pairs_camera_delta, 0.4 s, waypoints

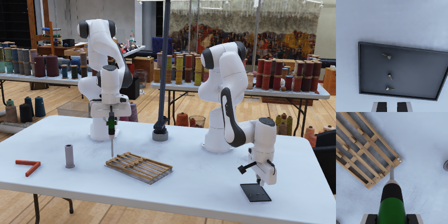R -286 54 1757, -2 96 29, -98 4 -18, 32. L 407 307 1534, -2 95 30, -22 -29 93, 12. Camera 808, 2 -95 -30

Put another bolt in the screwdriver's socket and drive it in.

R: position x=+0 y=-1 z=+0 rotation rx=+0.2 ry=+0.0 rz=-0.2 grip=-32 | L: position x=+1 y=+12 z=+3 rotation rx=-0.1 ry=+0.1 rz=-0.5
